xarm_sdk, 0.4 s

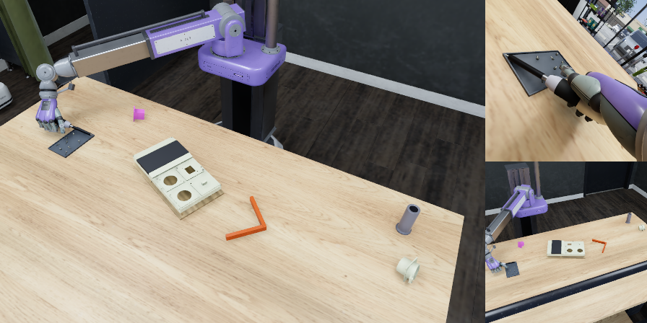R 732 -394 -3, -2 8 -100, 92 40 1, 0, tips 66 95 79, 21 41 84, 5 32 77, -11 31 72, -27 34 65. Base. Camera 1426 809 1021, -62 -33 -71, -48 88 1
arm.set_servo_cartesian([732.1, -394.0, -2.8, 179.2, -5.0, 113.4])
arm.set_gripper_position(0)
arm.move_thumb(65.8, 95.3, 78.9)
arm.move_index(21.0, 40.7, 84.0)
arm.move_middle(4.8, 32.1, 76.7)
arm.move_ring(-11.0, 30.8, 71.7)
arm.move_little(-27.3, 34.5, 65.3)
base.move(0.0, 0.0, 0.0)

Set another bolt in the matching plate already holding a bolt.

arm.set_servo_cartesian([731.0, -391.8, -10.2, 179.1, -5.9, 113.6])
arm.move_thumb(64.2, 95.6, 79.3)
arm.move_index(21.1, 39.4, 80.1)
arm.move_middle(5.0, 31.9, 72.9)
arm.move_ring(-11.0, 30.8, 68.0)
arm.move_little(-27.3, 34.9, 64.2)
base.move(0.0, -0.1, 0.0)
